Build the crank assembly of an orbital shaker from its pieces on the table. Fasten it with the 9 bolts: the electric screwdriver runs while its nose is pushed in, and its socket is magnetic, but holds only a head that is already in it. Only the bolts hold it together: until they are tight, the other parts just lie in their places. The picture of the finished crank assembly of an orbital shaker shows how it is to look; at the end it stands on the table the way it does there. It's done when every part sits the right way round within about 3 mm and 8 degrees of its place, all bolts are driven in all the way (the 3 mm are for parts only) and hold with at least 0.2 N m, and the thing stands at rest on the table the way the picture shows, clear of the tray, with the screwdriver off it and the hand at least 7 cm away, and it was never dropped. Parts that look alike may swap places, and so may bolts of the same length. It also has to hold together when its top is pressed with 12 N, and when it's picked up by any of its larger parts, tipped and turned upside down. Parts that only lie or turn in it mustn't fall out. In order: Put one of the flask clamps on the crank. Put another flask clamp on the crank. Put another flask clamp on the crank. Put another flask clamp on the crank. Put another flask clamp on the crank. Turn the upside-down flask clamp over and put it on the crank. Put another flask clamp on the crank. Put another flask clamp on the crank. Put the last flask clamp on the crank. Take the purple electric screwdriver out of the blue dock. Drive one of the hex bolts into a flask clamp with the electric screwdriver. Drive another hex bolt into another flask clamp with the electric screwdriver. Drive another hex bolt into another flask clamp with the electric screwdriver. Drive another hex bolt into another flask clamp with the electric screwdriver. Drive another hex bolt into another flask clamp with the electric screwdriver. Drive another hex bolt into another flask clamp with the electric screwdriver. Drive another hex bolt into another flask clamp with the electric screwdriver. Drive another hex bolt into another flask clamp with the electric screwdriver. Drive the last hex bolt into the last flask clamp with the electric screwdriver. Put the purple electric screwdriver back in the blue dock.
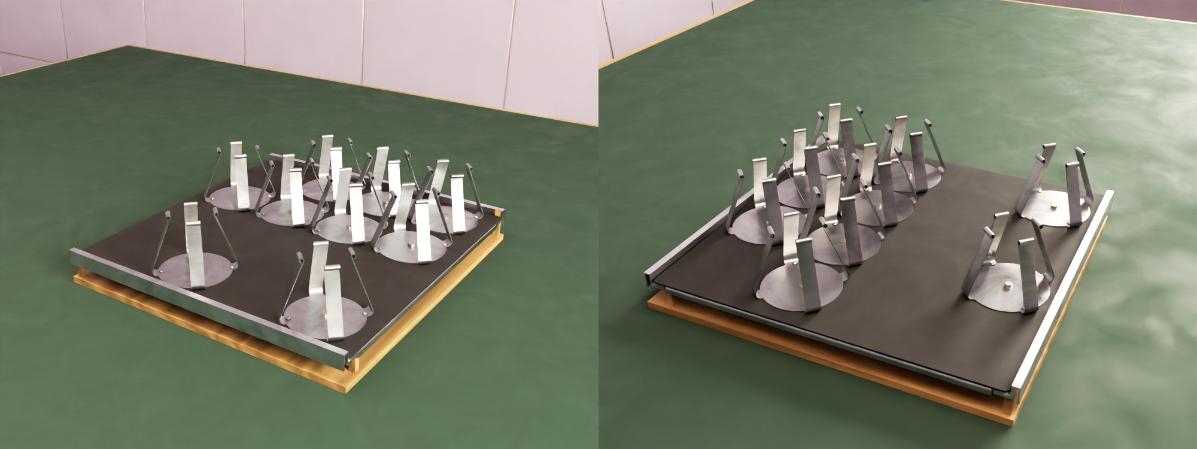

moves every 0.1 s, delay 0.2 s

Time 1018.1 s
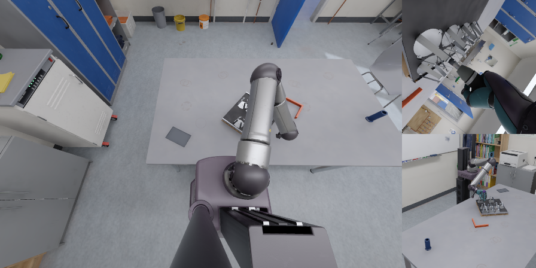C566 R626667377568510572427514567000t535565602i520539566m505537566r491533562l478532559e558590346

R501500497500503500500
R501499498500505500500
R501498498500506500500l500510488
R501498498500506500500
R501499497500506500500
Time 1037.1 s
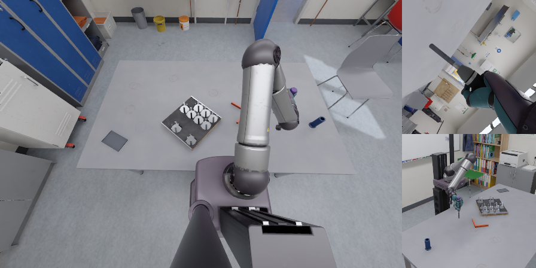C566 R628644373586510550449514585000t535565602i520539566m505537566r491533562l478532559e542565338

B504454501
B504460501
B503467501
B503475500
B502483500
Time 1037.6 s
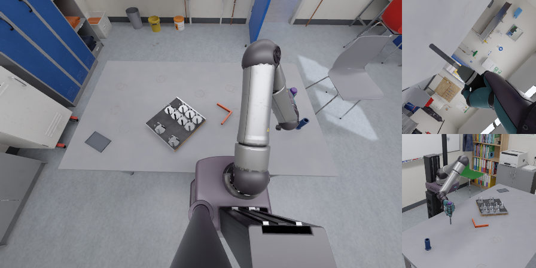C566 R628644373586510550449514585000t535565602i520539566m505537566r491533562l478532559e541565338

B501491500
hold
hold
hold
hold
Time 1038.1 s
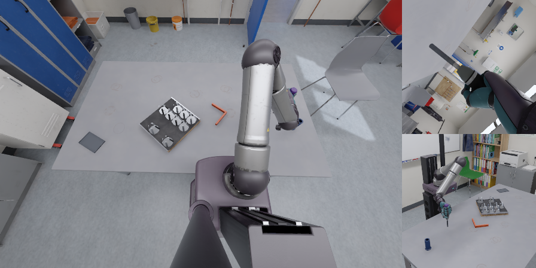C566 R628644373586510550449514585000t535565602i520539566m505537566r491533562l478532559e541565338

hold
hold
hold
Rl500510490
hold
hold
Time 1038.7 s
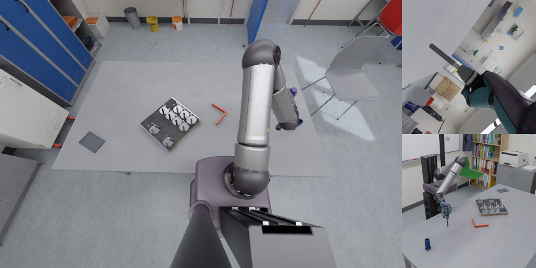C566 R628644373586510549449514585000t535565602i520539566m505537566r491533562l478532559e542565338

hold
Rl499509489
hold
hold
hold
Rm500508495
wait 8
Rl500509488
hold
hold
hold
hold
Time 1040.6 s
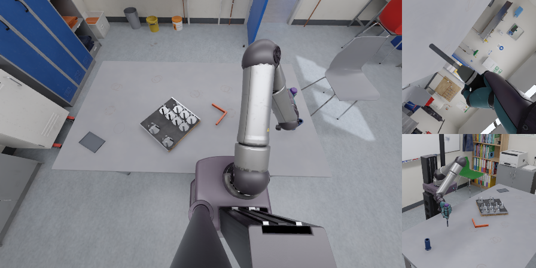C566 R628644373586510549449514585000t535565602i520539566m506537566r491533562l478532559e542565338

Rm499508494
hold
hold
hold
hold
hold
hold
Rm500509495
hold
hold
hold
Rl501510489
hold
hold
hold
hold
Rl500509489
hold
Rl499509489
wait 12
R503500495500503501500
R508501490500506501500
R516502480500513500500
R524504471500519500500
R531506463500524500500
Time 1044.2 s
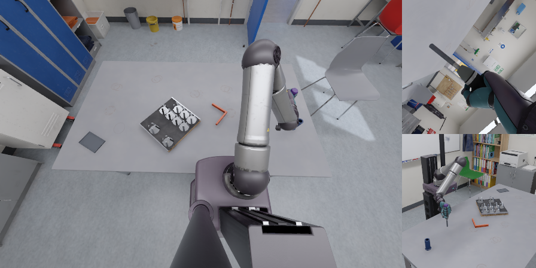C566 R629645372588510546453514587000t535565602i520539566m505537566r491533562l478532559e542565338

R535507459500527500500
R535507458500527500500
R532507460500527501500l500510489
R526505467500522501500
R519503476500517501500
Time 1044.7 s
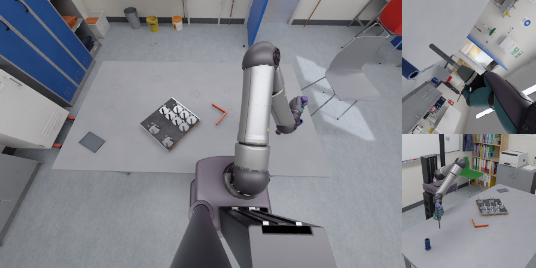C566 R642647356598510515484514598000t535565602i520539566m505537566r491533562l478532559e543568339

R511501485
R505500492500505500500
hold
hold
hold
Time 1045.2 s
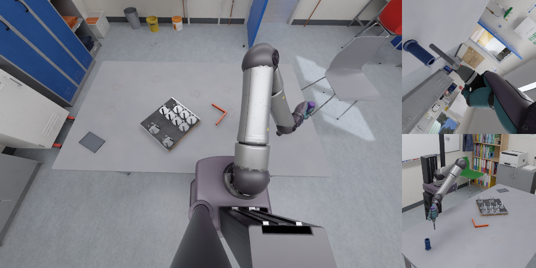C566 R649649347599510497502514599000t535565602i520539566m505537566r491533562l478532559e544570340

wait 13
R501499500
R506498501
R513498504
R525498507
R535497511500500501500
R543497513
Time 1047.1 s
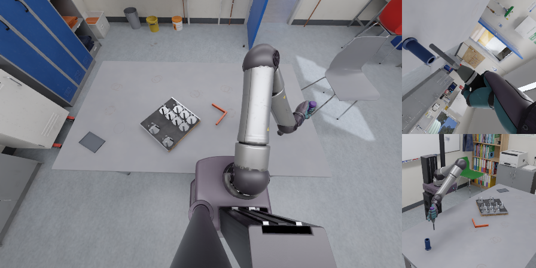C566 R651649348599509496502514599000t535565602i520539566m505537566r491533562l478532559e544570340

R546497513
R543499512
R537502510
R527507508
R517513505500500500500
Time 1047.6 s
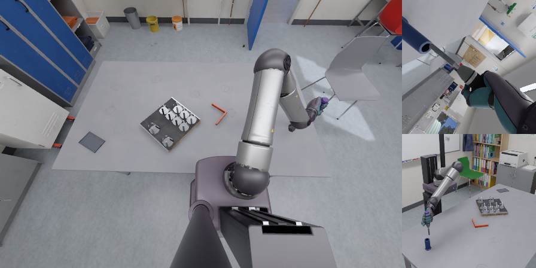C566 R668648353599510496503514599000t535565602i520539566m505537566r491533562l478532559e554573341

R508519502
R502524500l499509490
R500527499
R499530498
R499531499r499509494
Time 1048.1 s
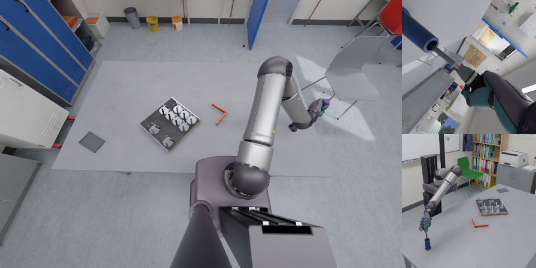C566 R674655355599509496503514599000t535565602i520539566m505537566r491533562l478532559e560581342

R499531499
R499528500
R499524500l500509489
R499519499
R499514499
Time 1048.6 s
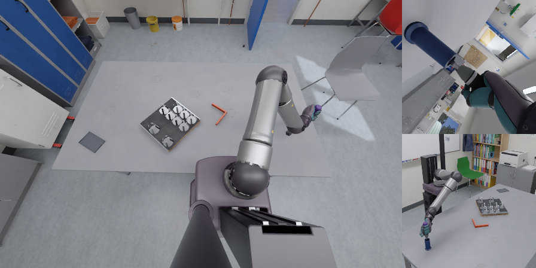C566 R674668355600509496503514599000t535565602i520539566m505537566r491533562l477532559e563591345

R499511499
R499508499
R499506499
R499504499
hold
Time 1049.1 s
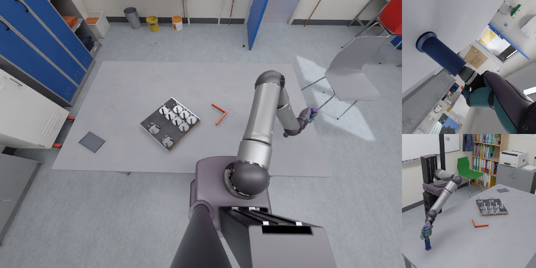C566 R674674355600509496503514599000t535565602i520539566m505537566r491533562l478532559e565597345

hold
Rm500508495
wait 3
Rl500509488
hold
hold
Ri500502498m500502498r500502498l501502498
Rt499495506i500498510m500502502r500502499
Rt497477517i500503537m500502519r499501509l501501502
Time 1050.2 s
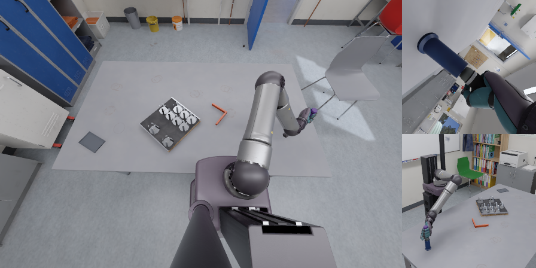C566 R674674355599509496503514599000t535565602i520539566m506537567r491533562l478532559e565598346

R499500498t491452523i502531556m499529549r498514540l500503522
Rt484435516i503565547m498561554r495544557l496527544
Rt485448506i502562523m499559538r497566547l493563541
Rt488467497i498537501r499558521l495565521
Rt494485496i498513497m500519500l496547498
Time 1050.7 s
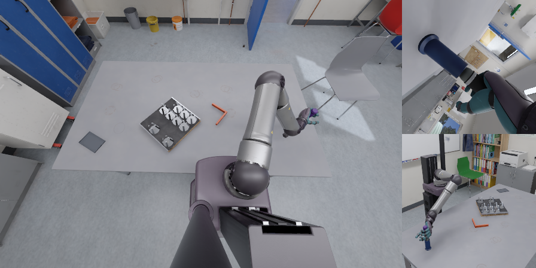C566 R674675355599510496503514599052t524511627i523581627m504574622r488555613l477542596e565597346

Rt497493498m500511499r501514498l501516495
Rr500508499l501507497
Ri500501500l501504498
hold
hold
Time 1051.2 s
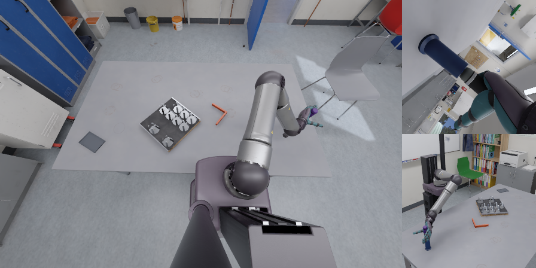C566 R674675355599510496503514599096t515488623i521605624m504606625r488605622l472602604e565597346

R497499499
R492498500
R482496500
R470493501e480486503
R460491501
R454490500
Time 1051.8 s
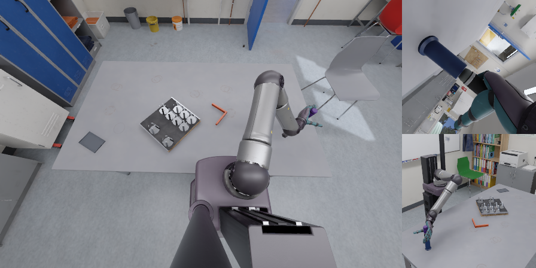C566 R672674355599510496503514599096t515488623i521604625m504606625r488607622l472604602e563597346

R453491500
R453491501
R459493501
R467494501
R478496499
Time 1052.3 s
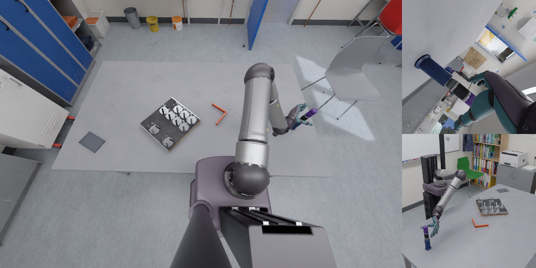C566 R655671356599510496502514599096t515488623i521604625m504606625r488607622l472604602e551590347

hold
hold
hold
hold
hold
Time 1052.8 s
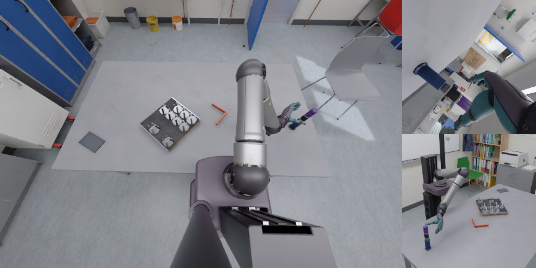C566 R646669357599510496503514599096t515488623i521604625m504606625r488607622l472604602e544587347

hold
hold
hold
hold
hold
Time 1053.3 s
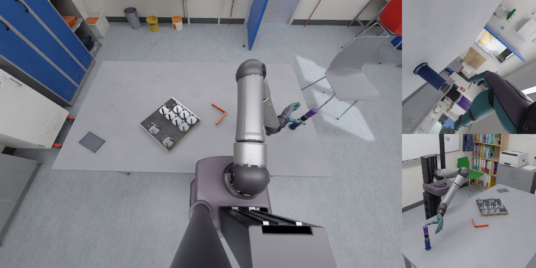C566 R646669356599510496503514599096t515488623i521604625m504606625r488607622l472604602e544587347

hold
hold
hold
hold
hold
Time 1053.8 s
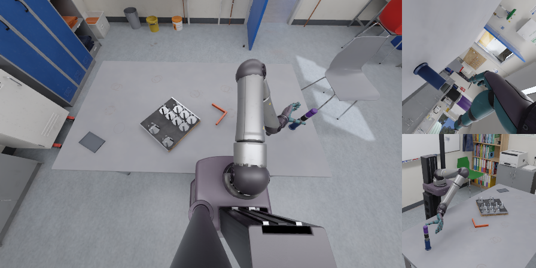C566 R646669356599510496503514599096t515488623i521604625m504606625r488607622l472604602e544587347

done
